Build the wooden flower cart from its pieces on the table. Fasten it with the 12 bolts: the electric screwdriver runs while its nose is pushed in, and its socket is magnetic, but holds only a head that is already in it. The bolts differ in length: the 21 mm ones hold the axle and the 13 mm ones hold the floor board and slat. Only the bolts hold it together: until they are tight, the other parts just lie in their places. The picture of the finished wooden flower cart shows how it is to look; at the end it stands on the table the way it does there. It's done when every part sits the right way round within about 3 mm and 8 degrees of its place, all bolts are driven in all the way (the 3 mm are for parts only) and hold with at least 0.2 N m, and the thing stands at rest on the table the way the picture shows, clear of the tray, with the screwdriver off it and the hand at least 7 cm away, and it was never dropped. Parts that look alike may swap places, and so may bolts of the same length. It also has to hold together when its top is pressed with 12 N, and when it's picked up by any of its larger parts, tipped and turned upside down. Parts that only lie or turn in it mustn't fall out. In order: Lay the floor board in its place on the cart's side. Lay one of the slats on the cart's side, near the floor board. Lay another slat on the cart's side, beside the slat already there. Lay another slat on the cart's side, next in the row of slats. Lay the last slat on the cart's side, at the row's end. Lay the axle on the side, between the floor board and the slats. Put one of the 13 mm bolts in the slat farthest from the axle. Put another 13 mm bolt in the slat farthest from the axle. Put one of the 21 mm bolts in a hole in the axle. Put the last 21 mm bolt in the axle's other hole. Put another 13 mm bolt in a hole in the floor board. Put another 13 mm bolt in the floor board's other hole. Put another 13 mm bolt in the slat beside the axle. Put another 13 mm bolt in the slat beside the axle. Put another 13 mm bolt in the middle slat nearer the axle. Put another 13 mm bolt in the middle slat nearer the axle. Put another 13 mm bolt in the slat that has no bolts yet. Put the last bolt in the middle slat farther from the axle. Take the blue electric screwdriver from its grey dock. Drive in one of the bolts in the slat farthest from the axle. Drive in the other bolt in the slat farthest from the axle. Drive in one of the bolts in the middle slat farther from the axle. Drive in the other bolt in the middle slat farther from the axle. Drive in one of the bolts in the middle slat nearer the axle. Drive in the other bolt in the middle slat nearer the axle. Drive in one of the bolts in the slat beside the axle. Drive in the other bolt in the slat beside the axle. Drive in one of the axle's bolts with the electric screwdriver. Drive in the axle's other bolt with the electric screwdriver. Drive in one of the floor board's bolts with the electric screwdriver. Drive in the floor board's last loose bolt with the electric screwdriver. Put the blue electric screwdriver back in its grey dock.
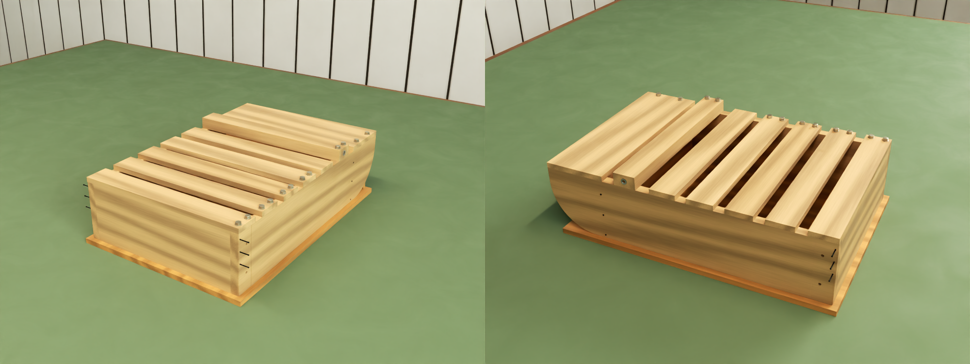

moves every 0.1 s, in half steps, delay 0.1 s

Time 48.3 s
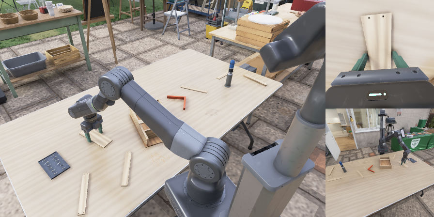C537 R404721473500600500555500584066e457603424

R504498499500500500490
R503498498500500500490
R502498499500500500490
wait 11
R502496499
R503490500
R504480499
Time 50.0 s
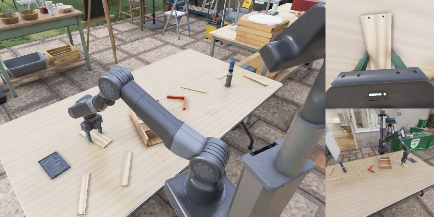C537 R404721473500600500555500584066e457603424

R509470498
R516460498500496500500
R530446500500490500500
R546438498500484500500
R562436496500478500500
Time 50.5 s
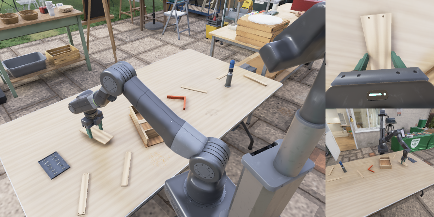C537 R408710473499600500551500586066e463593423

R576440495500474500500
R589446498500472500500
R599454498499470498500
R603458497499470498500
R604458499500468500500
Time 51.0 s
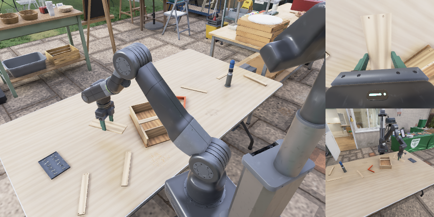C537 R431697473499600500527500596066e479575420

R605466496500468500500
R606476495499470498500
R610482492500470497500
R614482492502470499500
R613484490500470500500
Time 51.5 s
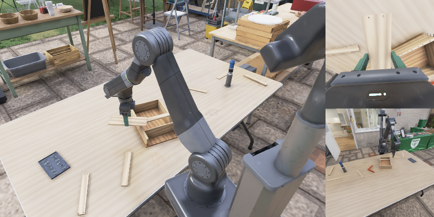C537 R456690472500600500501500600066e493565419

R608488491500468500500
R607496492500468497500
R607504492500470497500
R592516493500474500500
R575524493500478500500
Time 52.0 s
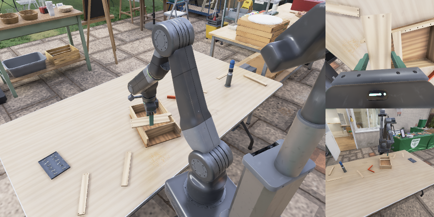C537 R488689470500600500470500595066e510557417

R555530496502484499500
R538532497502488499500
R520530497
R509522498
R503514498500500500500
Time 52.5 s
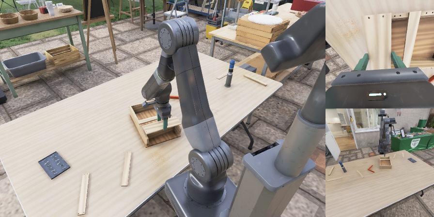C537 R499697470500600500459500591066e510560423

R500510497
hold
hold
hold
hold
hold
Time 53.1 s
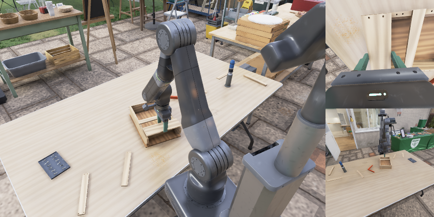C537 R499699470500600500459500591066e510560424

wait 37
R501500494499500498500
R499504488
R497506490499502498500
hold
hold
R502498499
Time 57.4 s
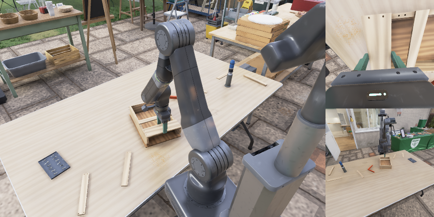C537 R498700468501600499460501592066e509561424

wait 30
R500502497
R500504497
R502506499
R502506499
R502506499
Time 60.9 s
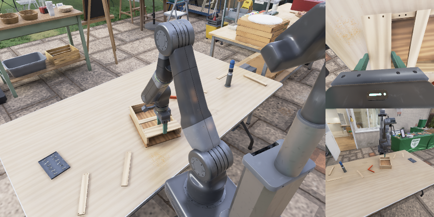C537 R498701468501600499460501592066e508562425

R502504499
R502498499
hold
hold
hold
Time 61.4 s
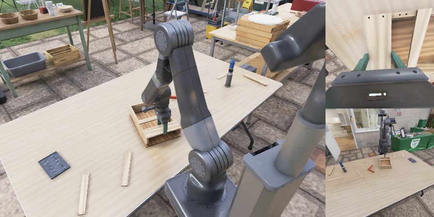C537 R498701468501600499460501592066e508562425

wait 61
R500498497500500500514
R500498497500500500512
hold
hold
hold
hold
hold
R500494500
R499488498
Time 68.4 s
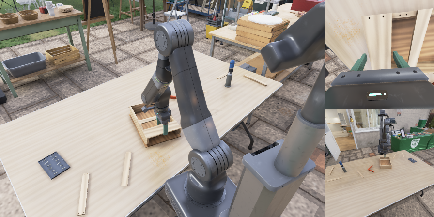C537 R498701468501600499460501592078e508562425

R496480495500496500500
R492472489500492500500
R483466478500486500500
R473466468500480500470
R461472459500470500500
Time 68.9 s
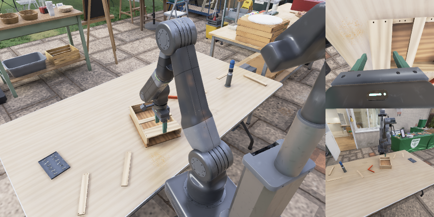C537 R496696466501600499455501589078e510558419

R454482449500464500500
R448490441500460503500
R447496437500458503500
R447502437498458501500
R447508440500458500500
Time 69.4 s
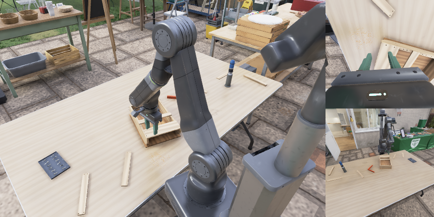C537 R484691452501600500428501570048e507555408

R447512443498458501500
R449514439498458501500
R447516440500458503500
R446520438500458503500
R447526440498458501500
